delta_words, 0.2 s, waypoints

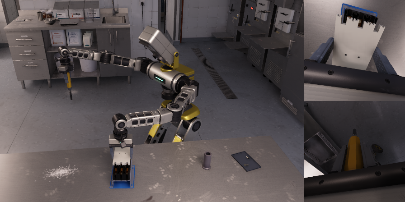R -576 836 1780, -1 100 1, 24 0 97, 28. L -151 949 1122, 0 100 0, -100 0 -1, 83. Base. Camera 1864, 0 49 87, 100 0 0

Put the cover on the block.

R right 1 up 1 close 28 L left 4 down 38 near 6 tipaway 0 close 10
